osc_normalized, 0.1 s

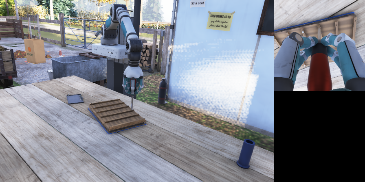R 421 595 909, -2 0 -100, 100 8 -2, 20, tips 0 -19 146, 18 -6 145, 10 15 145, -11 14 145, -17 -6 146. Base. Camera 1209 1268 1293, -73 -59 -34, -65 76 5

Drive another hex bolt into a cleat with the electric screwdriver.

[0.001, 0.001, 0.021, 0.000, 0.000, 0.000, 0.93, 0.000, 0.000, 0.000, -0.006, 0.001, -0.007, 0.000, 0.000, 0.000, 0.000, 0.000, 0.000, 0.007, 0.004, -0.004, 0.000, 0.000, 0.000]
